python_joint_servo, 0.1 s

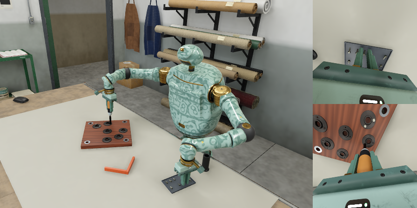R joints 92 63 -74 102 127 -119 78, 513 -352 146, 1 0 -100, 0 -100 0, 31. L joints 81 60 -80 93 109 -98 139, 523 370 27, 0 0 -100, 97 -23 0, 13. Torso joints 226. Base. Camera 1249 939 863, -61 -68 -42, -75 66 4
right.servo_j([1.612, 1.096, -1.295, 1.775, 2.209, -2.080, 1.369])
right.gripper.move(0.031)
left.servo_j([1.416, 1.056, -1.389, 1.627, 1.902, -1.713, 2.434])
left.gripper.move(0.013)
torso.move(0.226)
base.move(0.000, 0.000, 0.000)

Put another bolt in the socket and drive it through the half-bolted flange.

right.servo_j([1.599, 1.096, -1.293, 1.776, 2.193, -2.067, 1.361])
right.gripper.move(0.000)
left.servo_j([1.408, 1.051, -1.390, 1.620, 1.892, -1.704, 2.428])
